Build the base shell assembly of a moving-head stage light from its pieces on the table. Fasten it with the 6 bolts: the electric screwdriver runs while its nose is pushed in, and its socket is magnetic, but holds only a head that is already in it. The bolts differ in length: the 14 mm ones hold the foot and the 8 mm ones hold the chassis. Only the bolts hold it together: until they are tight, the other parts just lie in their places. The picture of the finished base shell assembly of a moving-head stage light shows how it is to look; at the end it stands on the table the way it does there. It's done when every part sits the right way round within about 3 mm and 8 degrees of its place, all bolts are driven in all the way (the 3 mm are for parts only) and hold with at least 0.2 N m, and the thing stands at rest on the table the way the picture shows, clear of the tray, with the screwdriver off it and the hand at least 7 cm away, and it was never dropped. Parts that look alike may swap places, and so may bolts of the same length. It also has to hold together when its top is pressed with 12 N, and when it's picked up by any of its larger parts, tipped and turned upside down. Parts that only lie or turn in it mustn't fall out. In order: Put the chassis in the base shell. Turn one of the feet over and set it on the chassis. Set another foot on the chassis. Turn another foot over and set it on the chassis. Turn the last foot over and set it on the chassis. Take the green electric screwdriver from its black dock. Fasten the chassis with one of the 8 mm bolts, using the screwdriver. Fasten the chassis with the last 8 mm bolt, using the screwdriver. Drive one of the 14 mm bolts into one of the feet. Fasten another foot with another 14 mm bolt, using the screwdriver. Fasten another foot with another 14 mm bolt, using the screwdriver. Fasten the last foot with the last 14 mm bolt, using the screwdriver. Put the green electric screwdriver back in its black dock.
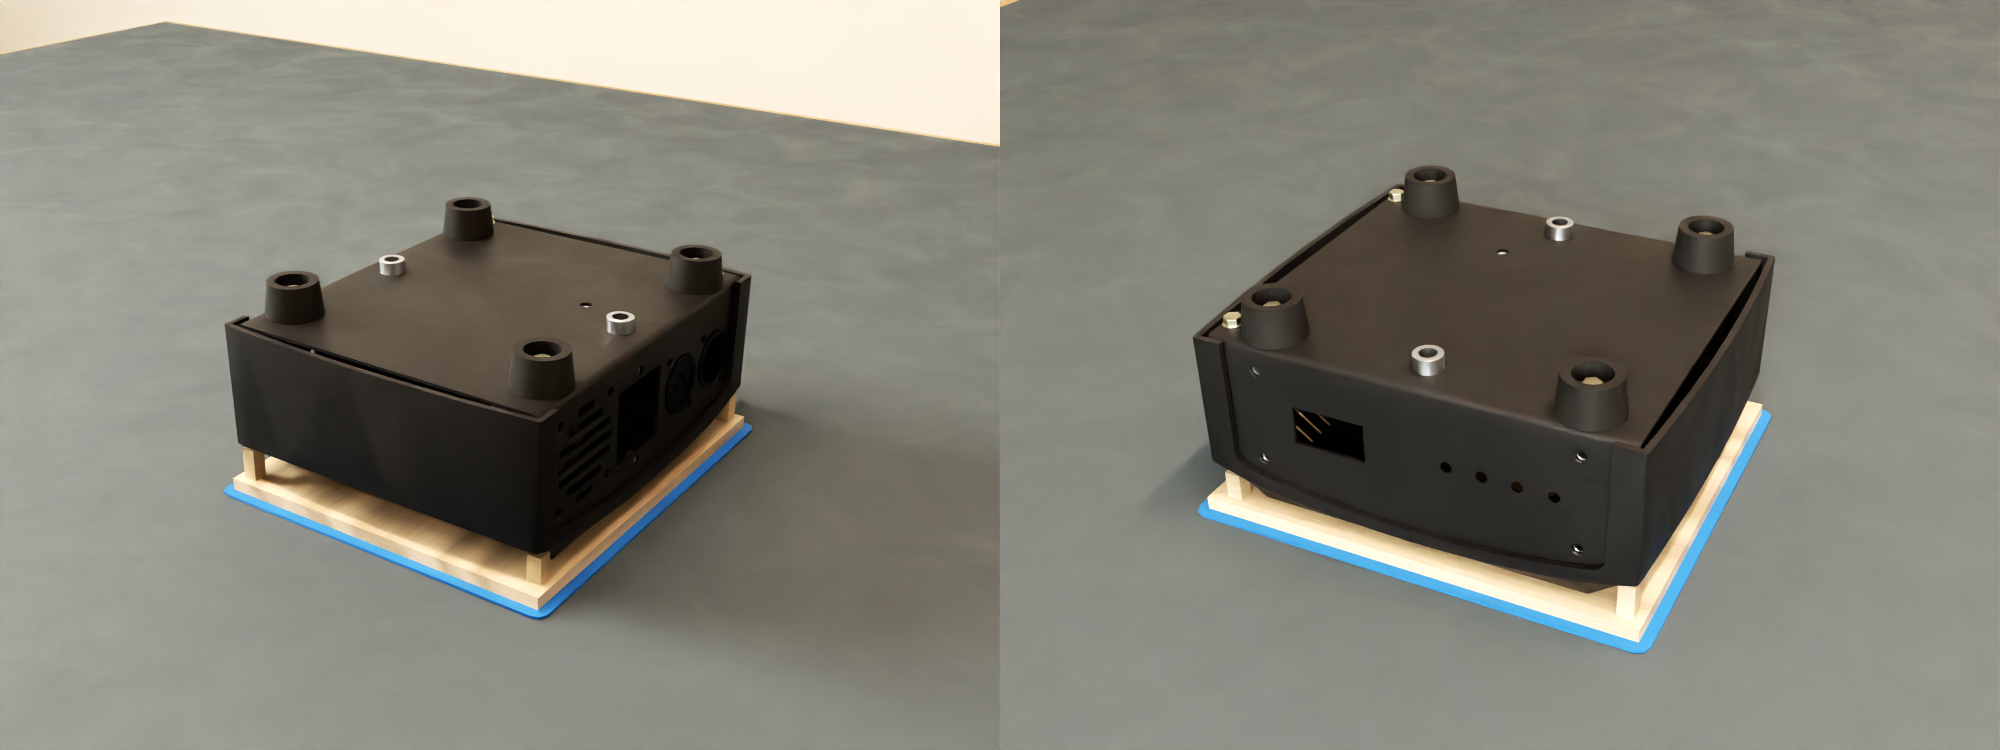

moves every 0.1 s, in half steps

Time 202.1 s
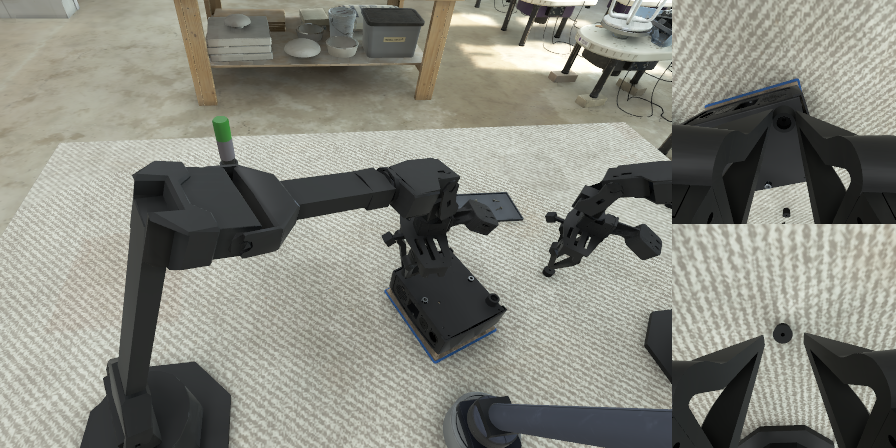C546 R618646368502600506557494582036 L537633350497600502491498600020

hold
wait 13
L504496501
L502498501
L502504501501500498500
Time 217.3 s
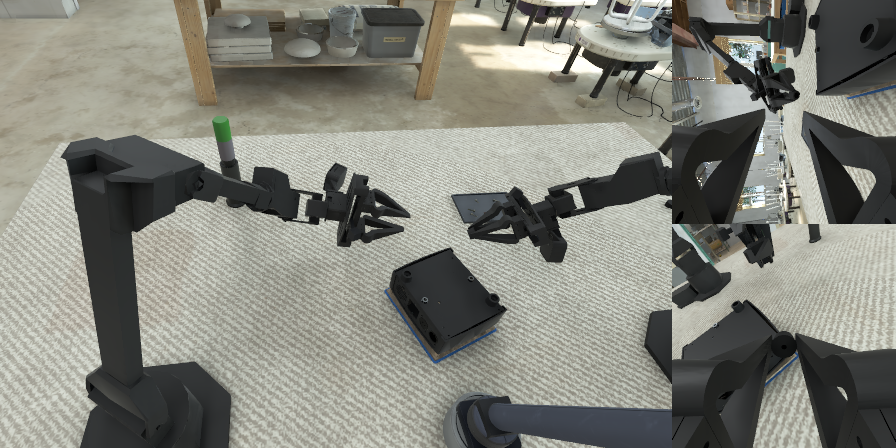C546 R568631367414550492507526596021 L539619366599512497488599500034

R373440506497482578500 L531498531460474471500
R386444507498484572500 L523494524472482478500
R410452506500486556500
R436462505501490541500 L507488509493494491500
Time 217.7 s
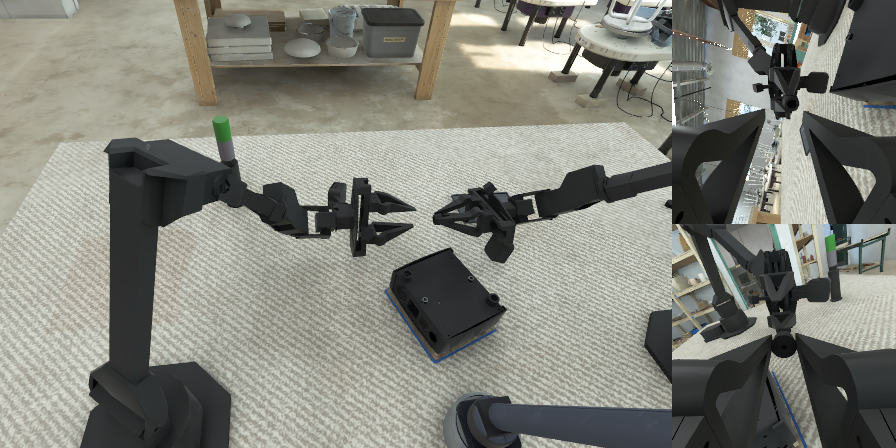C546 R550625368403514483487526596021 L543620370600501508501598479034

R460470504
hold
hold
hold
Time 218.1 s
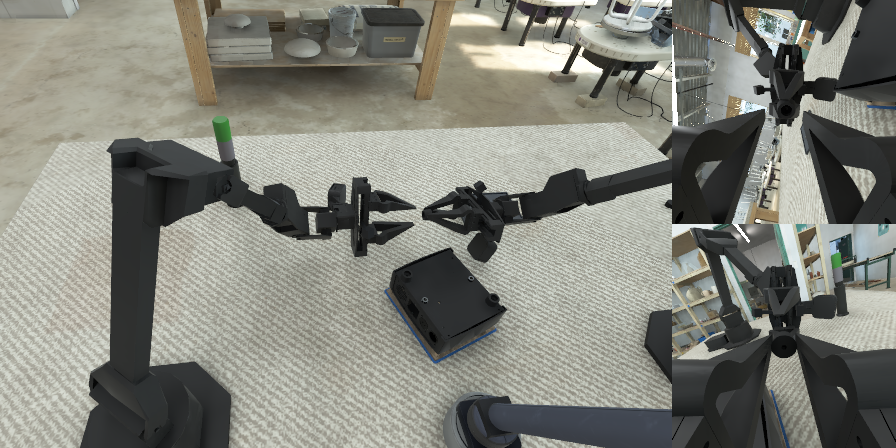C546 R546623368402506481483525595021 L543620371600500509502598478034

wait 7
L504490500
L509486504503500497500
L517486505504500495503
L528486506
L536486507504500495496
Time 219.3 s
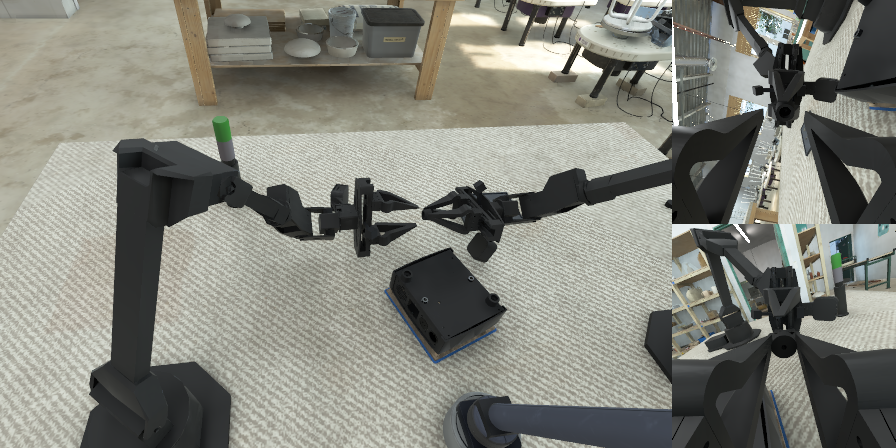C546 R546623368402506481483525595021 L544620371600499510503597478037

L536486507
L533484509
L527484508
L521484508
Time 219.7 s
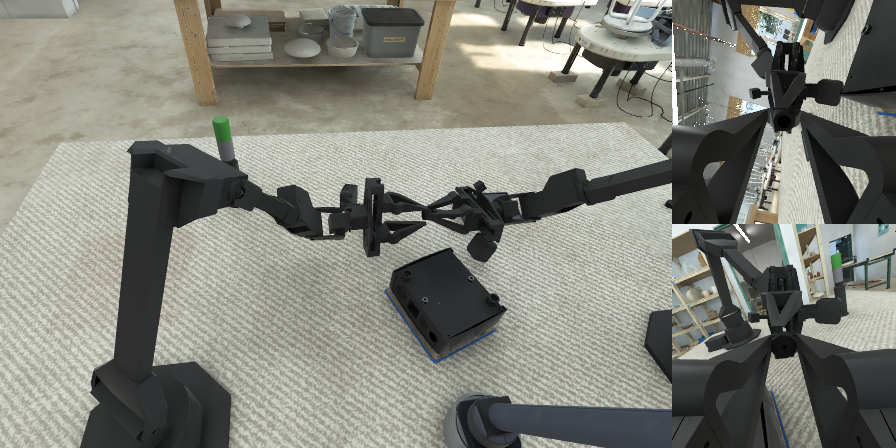C546 R546623368402506481483525595021 L549621372600499509503597478030

hold
hold
hold
L505484504503500497485
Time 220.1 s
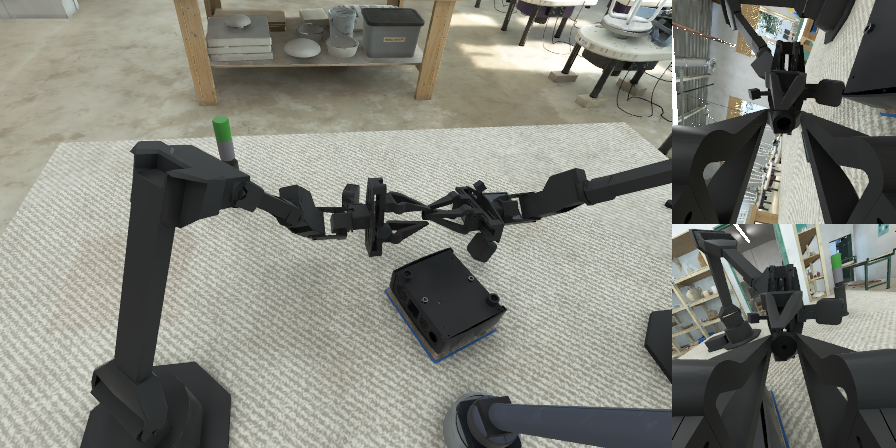C546 R546623368402506481483525595021 L550621372600499509503598478030

hold
hold
hold
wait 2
L505484504503500497490
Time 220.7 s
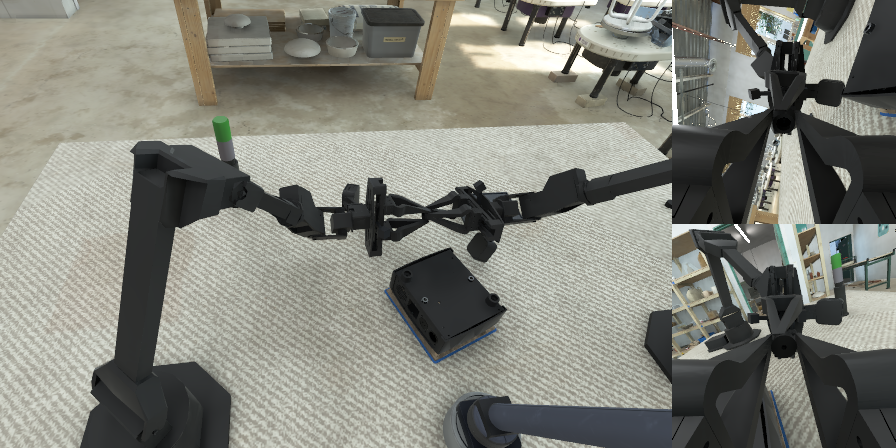C546 R546623368402506481483525595021 L550621372600499509503598478020

hold
hold
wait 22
R494484500502498505515
R494484500502498505511
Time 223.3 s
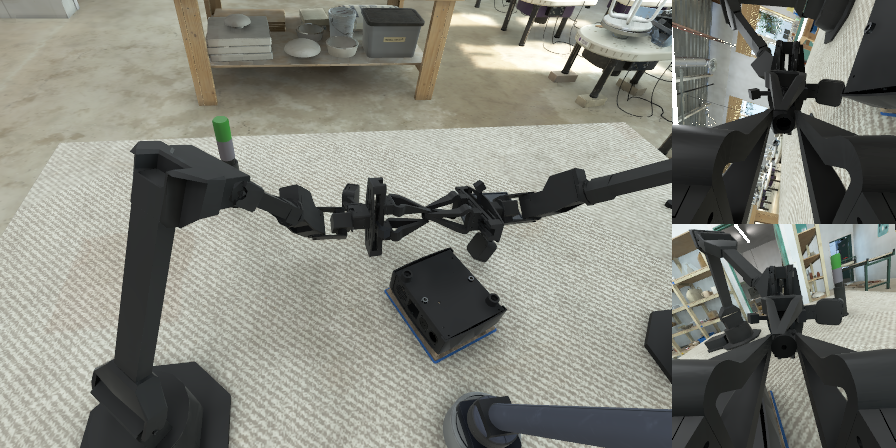C546 R546623368402506481483525595021 L550621372600499509503598478020

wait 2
R494484500502500505500
hold
R500478500 L502478501
R511470500504500506500 L494470498504500495500
R525468501504500506504 L487466495506500496500
